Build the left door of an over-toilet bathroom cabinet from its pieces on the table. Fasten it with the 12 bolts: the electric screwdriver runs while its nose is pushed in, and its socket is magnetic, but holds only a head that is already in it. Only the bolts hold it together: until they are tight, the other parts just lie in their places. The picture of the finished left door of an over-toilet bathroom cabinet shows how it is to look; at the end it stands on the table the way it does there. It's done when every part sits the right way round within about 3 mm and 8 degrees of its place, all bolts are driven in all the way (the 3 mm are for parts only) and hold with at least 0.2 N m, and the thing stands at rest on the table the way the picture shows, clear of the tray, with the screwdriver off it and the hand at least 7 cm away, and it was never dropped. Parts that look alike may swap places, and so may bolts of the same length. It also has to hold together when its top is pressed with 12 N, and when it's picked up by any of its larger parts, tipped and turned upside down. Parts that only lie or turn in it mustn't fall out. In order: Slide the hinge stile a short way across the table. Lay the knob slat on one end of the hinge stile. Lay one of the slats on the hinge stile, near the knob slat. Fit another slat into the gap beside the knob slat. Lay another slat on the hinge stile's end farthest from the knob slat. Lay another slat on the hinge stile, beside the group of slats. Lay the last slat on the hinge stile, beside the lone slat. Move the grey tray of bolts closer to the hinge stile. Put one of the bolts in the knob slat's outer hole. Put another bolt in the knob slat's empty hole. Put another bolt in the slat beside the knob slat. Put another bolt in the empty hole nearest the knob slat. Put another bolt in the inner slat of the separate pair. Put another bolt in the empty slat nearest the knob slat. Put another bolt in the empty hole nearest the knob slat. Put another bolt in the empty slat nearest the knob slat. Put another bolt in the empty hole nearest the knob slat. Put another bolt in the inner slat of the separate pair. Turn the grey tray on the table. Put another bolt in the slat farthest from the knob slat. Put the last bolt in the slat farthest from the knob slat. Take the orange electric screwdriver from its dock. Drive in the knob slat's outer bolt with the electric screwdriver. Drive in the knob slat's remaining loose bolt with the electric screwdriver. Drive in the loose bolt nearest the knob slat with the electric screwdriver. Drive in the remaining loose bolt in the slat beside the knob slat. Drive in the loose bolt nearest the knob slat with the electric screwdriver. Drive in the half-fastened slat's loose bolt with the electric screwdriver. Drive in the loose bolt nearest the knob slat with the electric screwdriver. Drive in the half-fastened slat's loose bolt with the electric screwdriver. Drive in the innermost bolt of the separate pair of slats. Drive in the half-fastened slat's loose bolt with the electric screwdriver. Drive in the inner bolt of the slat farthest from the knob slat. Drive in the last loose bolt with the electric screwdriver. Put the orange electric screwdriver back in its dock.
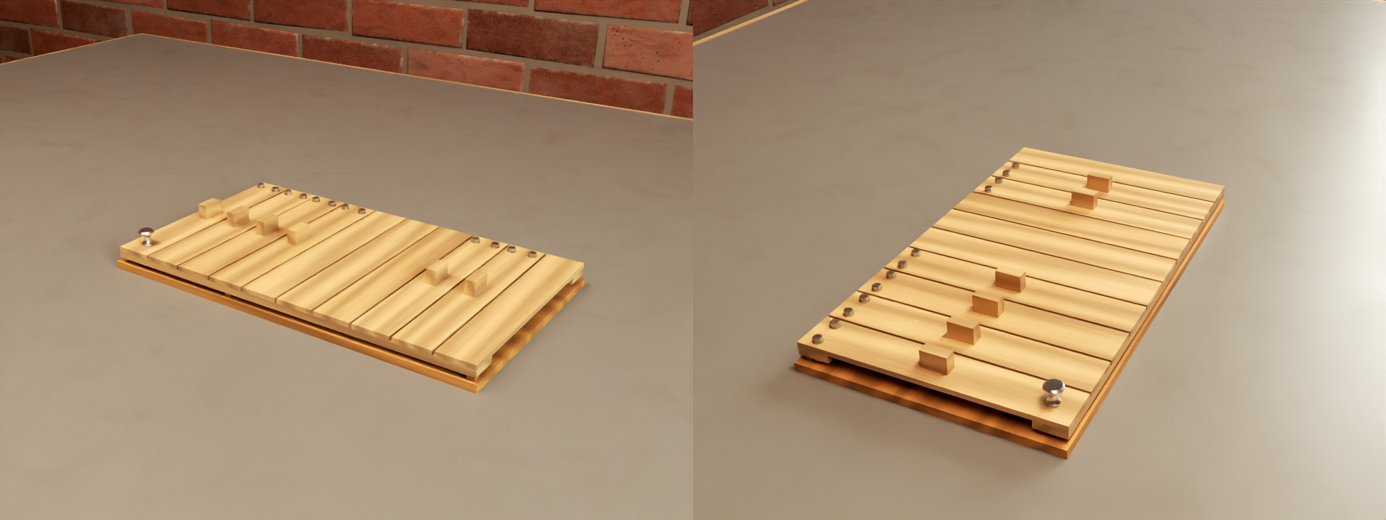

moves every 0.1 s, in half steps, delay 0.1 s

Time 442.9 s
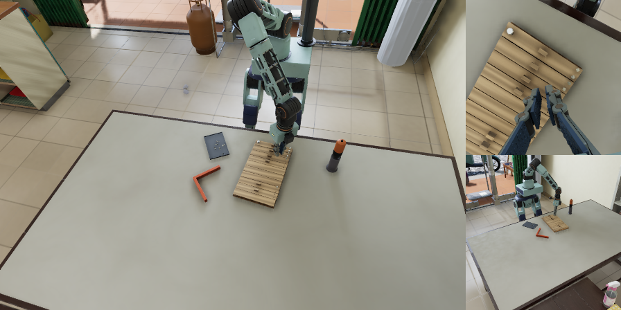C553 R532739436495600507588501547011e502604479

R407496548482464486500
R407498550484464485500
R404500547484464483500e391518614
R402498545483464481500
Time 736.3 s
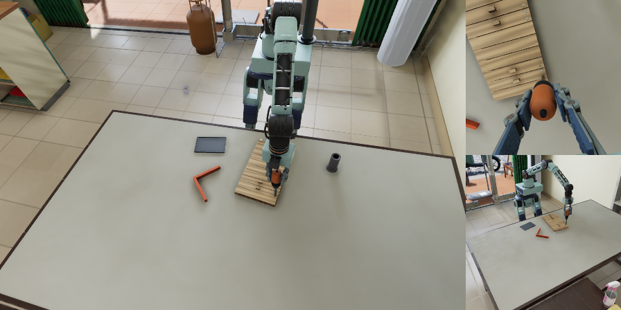C553 R527718387500600499592499462037e535608465

hold
R498510500
hold
hold
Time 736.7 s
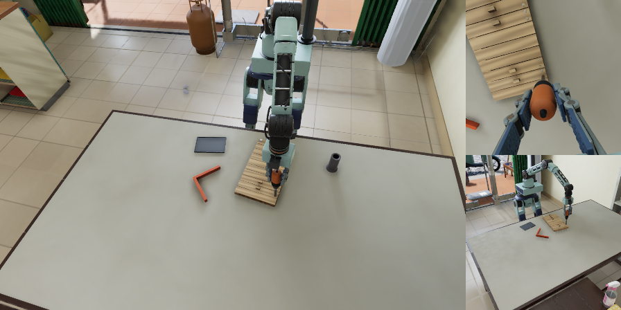C553 R527718387501600500592499462037e535609465

R500510502
hold
R500510502
hold
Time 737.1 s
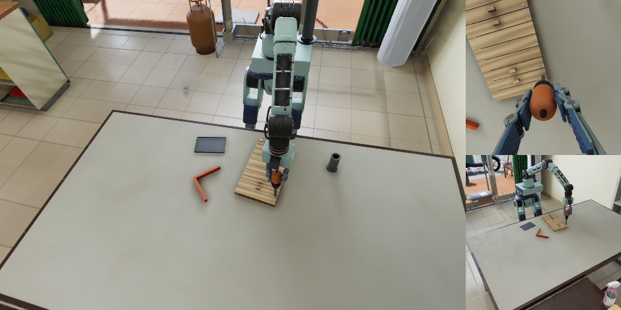C553 R527718387500600499592499462037e535609465

R500512502
hold
hold
hold
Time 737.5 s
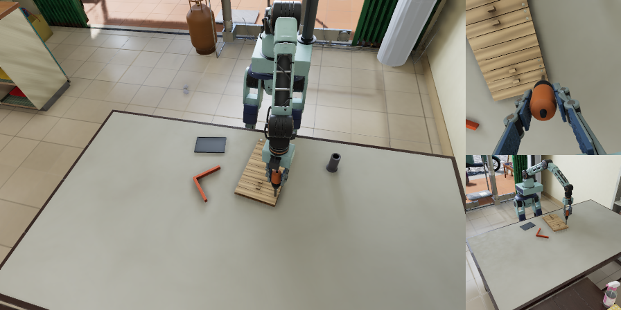C553 R527718387500600499592499462037e535609465

hold
hold
R498512500
hold
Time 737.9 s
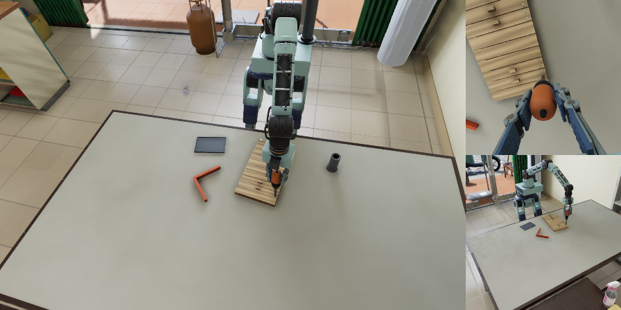C553 R527718387500600499592499462037e535609465

hold
R500510502
hold
R500512502
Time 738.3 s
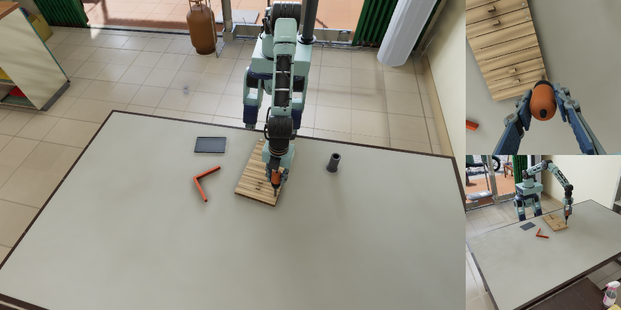C553 R527719387501600499592499462037e535609465

hold
hold
hold
hold
